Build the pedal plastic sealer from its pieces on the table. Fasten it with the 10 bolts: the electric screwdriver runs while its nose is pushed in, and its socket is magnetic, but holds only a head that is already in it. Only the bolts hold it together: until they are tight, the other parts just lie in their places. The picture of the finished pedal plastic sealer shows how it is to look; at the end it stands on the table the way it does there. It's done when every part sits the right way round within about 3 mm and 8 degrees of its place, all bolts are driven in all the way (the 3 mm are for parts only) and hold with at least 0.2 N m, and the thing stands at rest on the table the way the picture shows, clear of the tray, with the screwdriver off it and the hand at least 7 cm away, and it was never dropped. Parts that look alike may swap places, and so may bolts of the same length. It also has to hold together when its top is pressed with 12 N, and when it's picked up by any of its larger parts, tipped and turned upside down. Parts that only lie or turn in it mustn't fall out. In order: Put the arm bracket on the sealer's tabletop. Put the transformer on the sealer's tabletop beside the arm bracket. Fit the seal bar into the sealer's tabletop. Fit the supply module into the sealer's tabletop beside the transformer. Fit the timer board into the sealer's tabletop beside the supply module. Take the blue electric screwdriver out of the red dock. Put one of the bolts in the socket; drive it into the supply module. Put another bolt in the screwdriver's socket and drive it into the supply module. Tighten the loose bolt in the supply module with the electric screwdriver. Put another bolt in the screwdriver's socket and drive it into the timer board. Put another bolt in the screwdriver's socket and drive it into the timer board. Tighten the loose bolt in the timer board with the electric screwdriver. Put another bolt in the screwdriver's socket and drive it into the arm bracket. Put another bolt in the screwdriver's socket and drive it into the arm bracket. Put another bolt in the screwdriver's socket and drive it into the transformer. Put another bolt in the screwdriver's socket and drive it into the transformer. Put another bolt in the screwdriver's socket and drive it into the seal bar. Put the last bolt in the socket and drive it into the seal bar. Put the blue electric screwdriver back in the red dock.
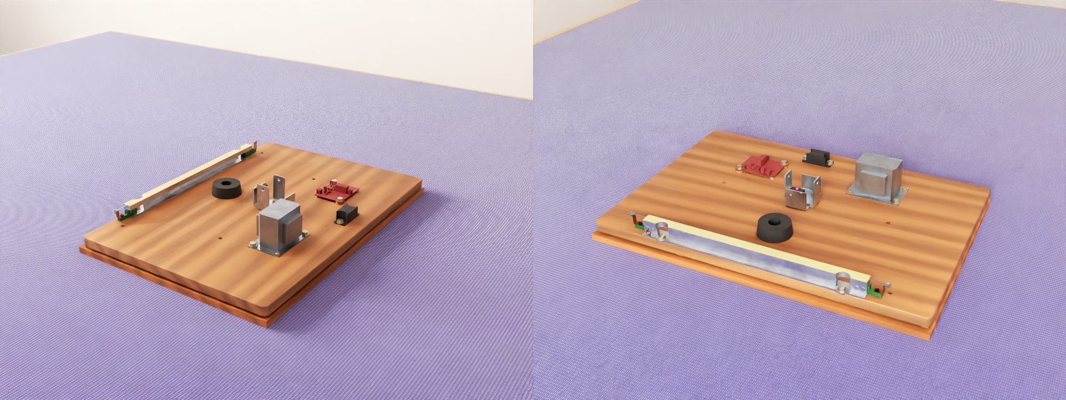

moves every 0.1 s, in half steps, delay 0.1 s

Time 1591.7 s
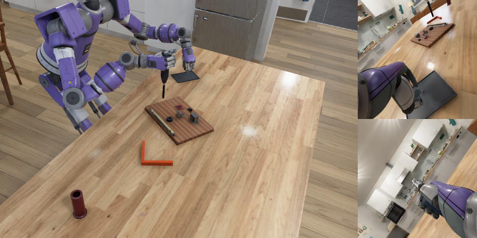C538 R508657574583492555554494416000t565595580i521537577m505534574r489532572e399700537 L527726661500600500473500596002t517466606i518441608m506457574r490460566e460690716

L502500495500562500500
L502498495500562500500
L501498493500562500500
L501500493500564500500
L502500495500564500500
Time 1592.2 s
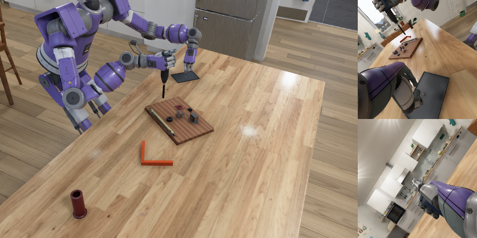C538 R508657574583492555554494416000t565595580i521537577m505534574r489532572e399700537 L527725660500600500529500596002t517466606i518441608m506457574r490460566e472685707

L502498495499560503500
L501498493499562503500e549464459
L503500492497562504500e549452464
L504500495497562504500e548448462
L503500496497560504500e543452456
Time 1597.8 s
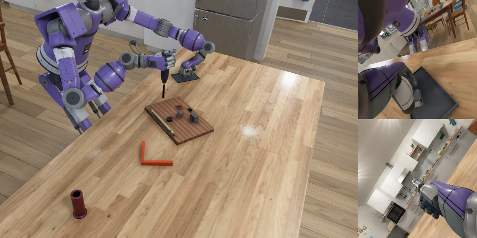C538 R508657574583492555554494416000t565595580i521537577m505534574r489532572e399700537 L527735660494600498595507530002t517466606i518441608m506457574r490460566e489672687

L500512500
L500506500
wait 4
Lt500499501
hold
hold
Lt500496501i501505500
hold
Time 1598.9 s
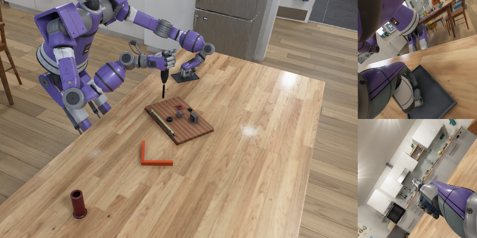C538 R508657574583492555554494416000t565595580i521537577m505534574r489532572e399700537 L527736660494600498595506530000t517464606i518442608m506457574r490460566e489672686

L500504500t500497500i501505500
Li500505500
Lt500498500
hold
Lt500500499i500501499
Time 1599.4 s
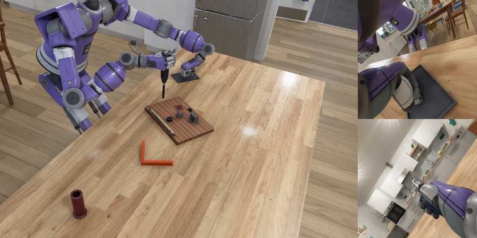C538 R508657574583492555554494416000t565595580i521537577m505534574r489532572e399700537 L527736660494600498595506530000t517461606i519448608m506457574r490460566e489672686

Lt501498498i501503498m500500498r500499498
Lt501497498i501504498m500500497r500500497
Lm500500497
Lm500500497r500500497
Lm500500497r500500497
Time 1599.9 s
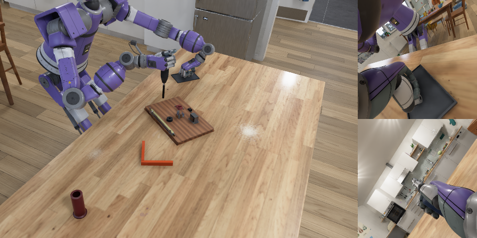C538 R508657574583492555554494416000t565595580i521537577m505534574r489532572e399700537 L527736660494600498595506530000t518461606i520448607m506457570r490460563e489672686

Lm500500497
Lm500500497r500500497e495512491
Lm500500497
L498504501m500500497r500499497
Lm500500497
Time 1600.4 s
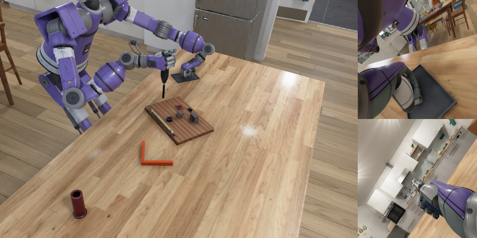C538 R508657574583492555554494416000t565595580i521537577m505534574r489532572e398700537 L527736660494600498595506530000t518461606i520448607m506457565r490459558e488673685

Lm500499498
Lr500499499
Lm500499499
Lr499499499
Lr499499499
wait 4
R503498505 L498502501
R507496514 L500496500
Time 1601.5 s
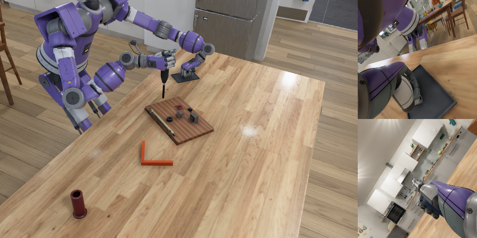C538 R508657574583492555554494416000t565595580i521537577m505534574r489532572e399700538 L527736660494600498595506530000t518461606i520448607m506455563r489457556e488673685

R515492528498498501500 L500490500
R521486541498496501500 L499484498498500501500t500495498i500504498
R530482554498494501500e551498525 L499482494496500500500
R535482565499492503500 L498480487493502499500
R539478572500492500500e564492537 L498476483491504496500e501492520
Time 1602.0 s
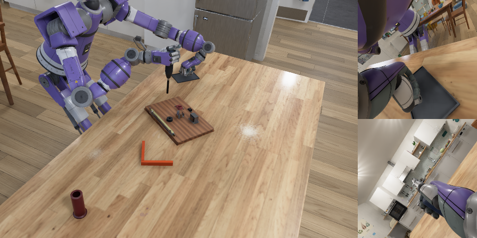C538 R515653586581492558558494419000t565595580i521537577m505534574r489532572e409700544 L527732659494600496595507529000t518461606i519448608m506455563r489457556e488673687

R540478574500494500500 L499474476488504495500
R540478574498494501500e560488543 L497472472484504495500e502484521
R538480575499492503500 L497474468482504496500
R536486571499492503500e550484542 L495474469481504494500
R537492573498492501500 L494472467480504492500
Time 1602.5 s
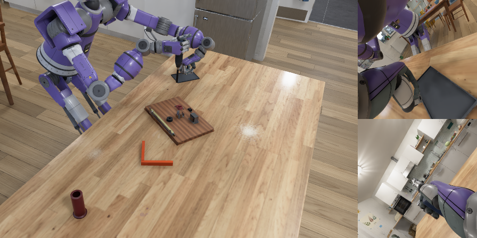C538 R525649605577492563563494423000t565595580i521537577m505534574r489532572e424697556 L526726651499598483597506524000t518461606i519448608m506455563r489457556e488670692

R539494572498494501500e543484545 L496470471480504492500
R542498573498492501500 L497470468480504492500
R542498573498492501500e542474539 L496470471482504491500
R542500573499492503500e545462526 L498468474482504491500
R538498570501494502500e548452516 L499464476482504491500
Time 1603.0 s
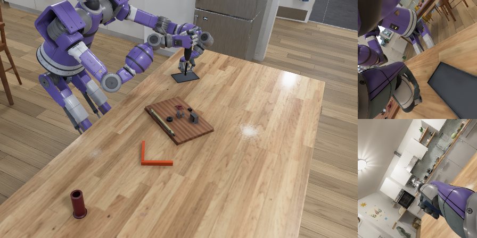C538 R536648624572492569568494427000t565595580i521536577m505534574r489532572e436692567 L526717643505594467598501520000t517461606i519448608m506455563r489457556e486671696

R533500560501496502500e544450507 L497464477484504490500
R525500544498496501500e533458503 L498464479483504489500
R515498528e523470502 L496462479483504489500
R508500516 L496460484483502489500
L496458484483502489500e494490523
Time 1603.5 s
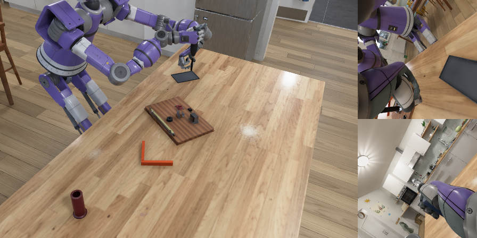C538 R541648635570492571571494429000t565595580i521536577m505534574r489532572e443683570 L525707637513587453598494517000t517461606i519448608m506455563r489457556e485670701

Re504490494 L495454487482502487500
Re504486487 L495452489484502486500
R502498499 L494452492484502486500
R502498499 L495452494485502488500
L494452496486502487500
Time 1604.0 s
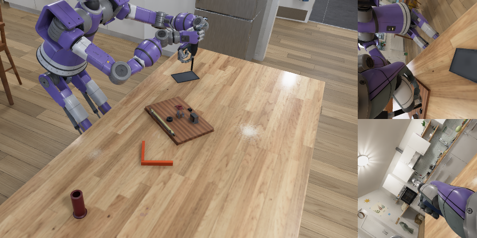C538 R542648635570492571571494429000t565595580i521536577m505534574r489532572e444682569 L524695633522577441597485517000t517461606i519448608m506455563r489457556e483667707

L494452496486502485500
L492454497486502485500
L493454499486502485500
L492456502487502484500
L487454502487502484500
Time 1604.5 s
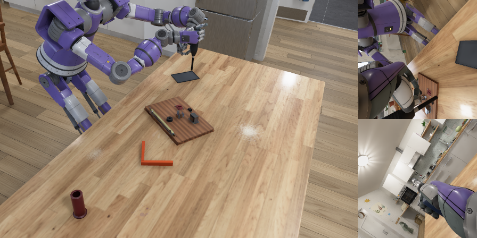C538 R542648635570492571571494429000t565595580i521536577m505534574r489532572e444682569 L523682633532566432595474518000t517461606i519448608m506455563r489457556e481665713

L486454503489500483500
L487452505489500483500
Re504494494 L488454506490500485500
Re506488490 L486456507490502485500
R498498501e505486488 L486458507489502483500
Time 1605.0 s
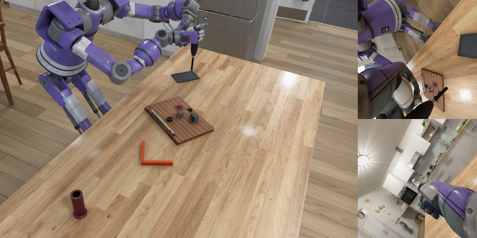C538 R542648635570492571571494429000t565595580i521536577m505534574r489532572e444681568 L520670634540554426590462521000t517461606i519448608m506455563r489457556e477662719

R498498501e505484488 L484460508491500482500
L482462509492500484500
L480460510492500484500
L482464509493500486500
L484468508494500488500
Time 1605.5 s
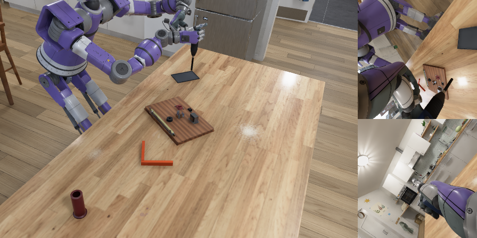C538 R542648635570492571571494429000t565595580i521536577m505534574r489532572e445679567 L516659636547542422583450524000t517461606i519448608m506455563r489457556e472657726

L488476506495502489500
L489482505495502491500
L494490501497500495500
hold
hold
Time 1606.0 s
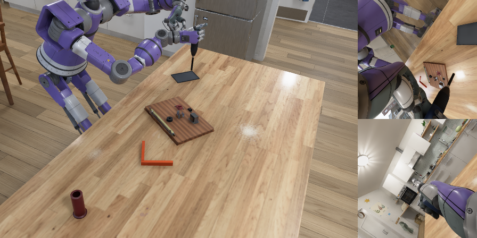C538 R542648635570492571571494429000t565595580i521536577m505534574r489532572e445679567 L514655637550536421580446526000t517461606i519448608m506455563r489457556e469655729

hold
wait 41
Le504514494
Le509536482
Le513552469
Le516558460
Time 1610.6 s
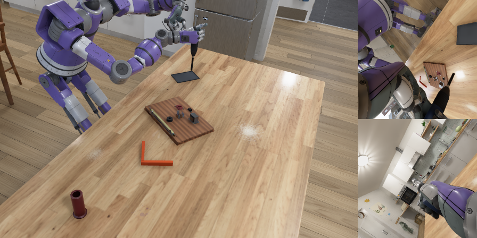C538 R542648635570492571571494429000t565595580i521536577m505534574r489532572e445679567 L514655637549536421580446526000t517461606i519448608m506455563r489457556e471661726

Le518560452
L500500500e519560445
Le517552446
L500500500
hold
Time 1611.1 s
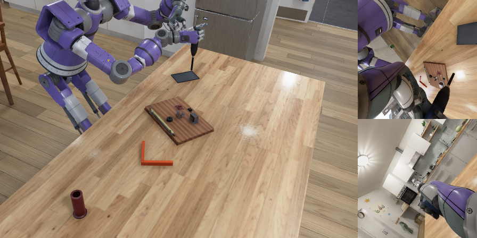C538 R542648635570492571570494429000t565595580i521536577m505534574r489532572e445679567 L514655637549536421580446526000t517461606i519448608m506455563r489457556e475674714

hold
hold
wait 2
Lt500496498
hold
hold
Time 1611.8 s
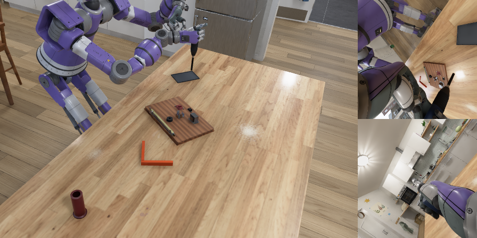C538 R542648635570492571571494429000t565595580i521536577m505534574r489532572e445679567 L514655637550536421580446526000t517461606i519448608m506455563r489457556e475674714

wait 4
L500508500498498501500
L498518501495498503500
L498528501491496505500
L497534504488496506500
L499540503486494507500
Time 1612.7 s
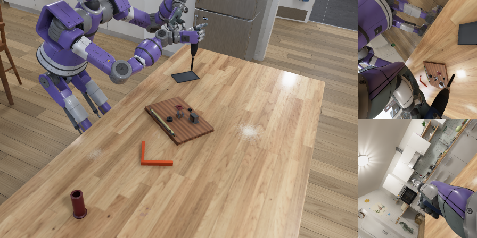C538 R542648635570492571571494429000t565595580i521536577m505534574r489532572e445679567 L514659637550534421581449530000t517461606i519448608m506455563r489457556e470679715

L499540503488494506500e466546495
L499542503488494506500
L497544504487494509500
L498544501487494509500
L497544499486494507500
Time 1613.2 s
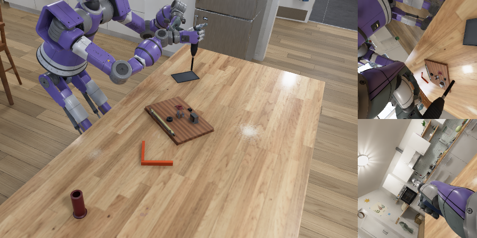C538 R542648635570492571571494429000t565595580i521536577m505534574r489532572e445679567 L513670638552528419582459540000t517461606i519448608m506455563r489457556e461690714

L498542496486494507500
L500544491486494507500
L503542483484494508500
L503542476482492509500
L503540467483492511500
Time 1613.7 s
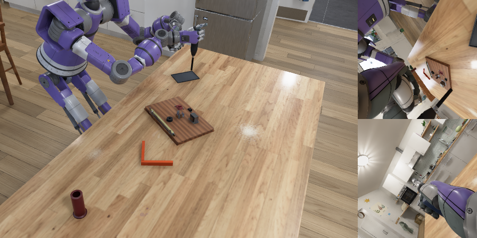C538 R542648635570492571571494429000t565595580i521536577m505534574r489532572e445679567 L514680635555520419582471549000t517461606i519448608m506455563r489457556e451700709

L503540458483492511500
L506534454484494508500
L507532452484494508500
L509528453486494507500
L511528452486492507500
